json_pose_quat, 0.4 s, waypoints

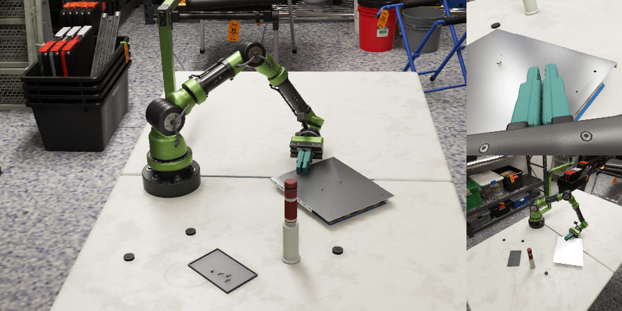R 380 19 47, -13 -97 -20, -99 13 -2, 6. Camera 422 -1718 1019, -12 87 -47, 99 11 -4
{"arm": {"position": [0.380, 0.019, 0.047], "rotation": [0.469, 0.504, -0.589, 0.422], "gripper": 0.006}}

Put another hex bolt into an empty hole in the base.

{"arm": {"position": [0.380, 0.019, 0.045], "rotation": [0.469, 0.504, -0.589, 0.423], "gripper": 0.000}}
